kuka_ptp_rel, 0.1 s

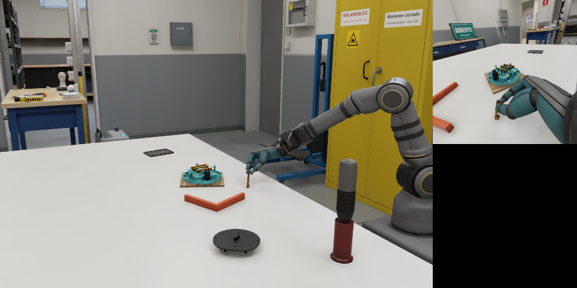R joints 17 15 -39 113 92 33 -39, 456 -324 53, 70 31 -65, 38 -93 -4, 0, tips 14 33 104, 14 46 105, 6 38 54. Torso joints 310. Base. Camera 1068 773 448, -40 -89 -23, -91 41 -1

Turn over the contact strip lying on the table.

PTP_REL {A1 -0.66, A2 -0.32, A3 -0.73, A4 -0.25, A5 -3.80, A6 -0.91, A7 2.16}
